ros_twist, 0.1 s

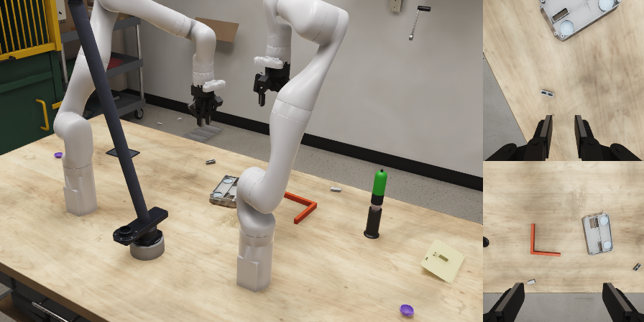R 425 -176 362, 0 1 -100, 0 100 1, 85. L 497 147 216, 6 3 -100, -95 30 -5, 27. Camera -912 -861 917, 77 46 -45, 52 -85 2

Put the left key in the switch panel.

right_twist: {linear: {x: 0.000, y: 0.000, z: 0.000}, angular: {x: 0.00, y: 0.00, z: 0.00}}
right_gripper: {position: 0.085}
left_twist: {linear: {x: 0.038, y: 0.010, z: -0.080}, angular: {x: -0.04, y: -0.09, z: 0.88}}
left_gripper: {position: 0.027}
